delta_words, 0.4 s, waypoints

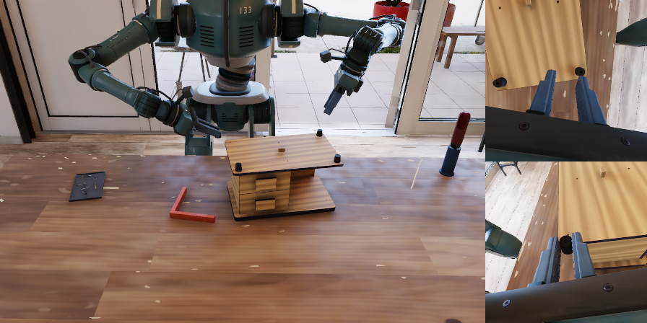R -79 543 1045, 84 50 22, 25 0 -97, 16. L 247 476 1065, -37 93 7, 19 0 98, 26. Base. Camera 753, 0 53 85, 100 0 0

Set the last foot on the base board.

R down 11 tipaway 0 close 16 L right 0 B500500500
